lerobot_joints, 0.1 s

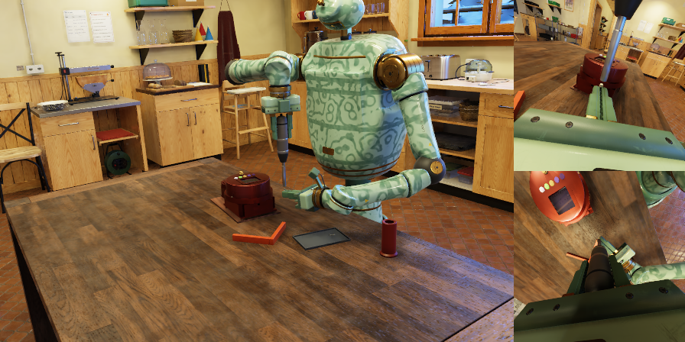R joints 98 1 -84 91 131 -117 60, 401 67 301, 0 0 -100, -94 34 0, 36. L joints 5 26 -21 96 127 -63 105, 400 78 108, 25 -96 -11, -97 -25 1, 2. Torso joints 350. Base. Camera 1244 1215 615, -52 -80 -29, -83 56 -6
{"right_j1.pos": 97.8, "right_j2.pos": 1.3, "right_j3.pos": -84.4, "right_j4.pos": 91.4, "right_j5.pos": 130.8, "right_j6.pos": -117.3, "right_j7.pos": 59.7, "right_grip.pos": 32, "left_j1.pos": 4.8, "left_j2.pos": 26.5, "left_j3.pos": -21.2, "left_j4.pos": 95.7, "left_j5.pos": 127.0, "left_j6.pos": -62.7, "left_j7.pos": 105.3, "left_grip.pos": 2, "t1.pos": 349.6, "forward.pos": 0.0, "left.pos": 0.0, "turn_left.pos": 0.0}

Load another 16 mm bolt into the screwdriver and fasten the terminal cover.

{"right_j1.pos": 97.3, "right_j2.pos": 1.5, "right_j3.pos": -84.5, "right_j4.pos": 91.5, "right_j5.pos": 130.2, "right_j6.pos": -117.1, "right_j7.pos": 59.5, "right_grip.pos": 23, "left_j1.pos": 4.8, "left_j2.pos": 26.5, "left_j3.pos": -21.2, "left_j4.pos": 95.7, "left_j5.pos": 127.0, "left_j6.pos": -62.7, "left_j7.pos": 105.3, "left_grip.pos": 0, "t1.pos": 349.6, "forward.pos": 0.0, "left.pos": 0.2, "turn_left.pos": 0.0}
